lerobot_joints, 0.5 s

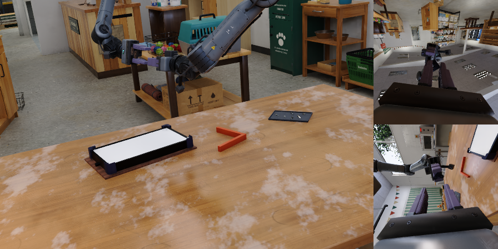R joints 11 53 -73 81 -51 55 -121, 132 -167 271, -27 96 -7, 20 -2 -98, 42. L joints -22 18 -41 81 -36 30 -34, 134 -89 259, 26 -97 -1, 95 25 20, 19. Torso joints 726. Base. Camera 741 1370 583, -41 -84 -35, -88 47 -10
{"right_j1.pos": 11.1, "right_j2.pos": 52.7, "right_j3.pos": -73.1, "right_j4.pos": 80.7, "right_j5.pos": -50.6, "right_j6.pos": 55.5, "right_j7.pos": -120.6, "right_grip.pos": 44, "left_j1.pos": -22.5, "left_j2.pos": 17.8, "left_j3.pos": -41.3, "left_j4.pos": 80.9, "left_j5.pos": -35.8, "left_j6.pos": 29.8, "left_j7.pos": -34.2, "left_grip.pos": 20, "t1.pos": 726.0, "forward.pos": 0.0, "left.pos": 0.0, "turn_left.pos": 0.0}

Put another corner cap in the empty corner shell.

{"right_j1.pos": 15.0, "right_j2.pos": 54.4, "right_j3.pos": -76.6, "right_j4.pos": 77.4, "right_j5.pos": -53.7, "right_j6.pos": 60.4, "right_j7.pos": -124.0, "right_grip.pos": 44, "left_j1.pos": -22.6, "left_j2.pos": 22.8, "left_j3.pos": -34.4, "left_j4.pos": 91.7, "left_j5.pos": -32.5, "left_j6.pos": 6.3, "left_j7.pos": -23.0, "left_grip.pos": 17, "t1.pos": 726.0, "forward.pos": 0.2, "left.pos": -0.2, "turn_left.pos": 0.0}
